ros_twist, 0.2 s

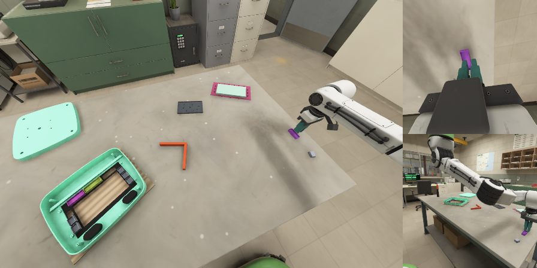R 719 -417 802, 0 1 -100, 1 -100 -1, 9. Base. Head -20 56. Camera 509 171 1350, 52 -19 -83, -34 -94 0

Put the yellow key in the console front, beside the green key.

twist: {linear: {x: 0.000, y: -0.006, z: -0.060}, angular: {x: 0.00, y: 0.00, z: 0.00}}
gripper: {position: 0.010}
cmd_vel: {linear: {x: 0.000, y: 0.000}, angular: {z: 0.00}}
head: {pan: 0.00, tilt: 0.00}
